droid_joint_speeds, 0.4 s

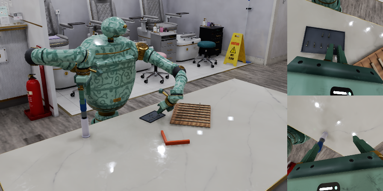R joints 148 64 -122 106 -108 115 -51, 465 -361 281, 0 0 -100, 76 -65 0, 110. L joints 77 30 -81 81 153 -134 -72, 421 156 38, -65 -6 -75, -8 100 -1, 13. Torso joints 239. Base. Camera 1684 -902 816, -75 55 -38, 59 80 0

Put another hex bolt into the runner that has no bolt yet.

[0.00, 0.00, 0.00, 0.00, 0.00, 0.00, 0.00, 0.00, -0.03, 0.02, 0.02, 0.01, -0.04, 0.04, 0.00, 0.88, 0.000, 0.000, 0.000, 0.000]
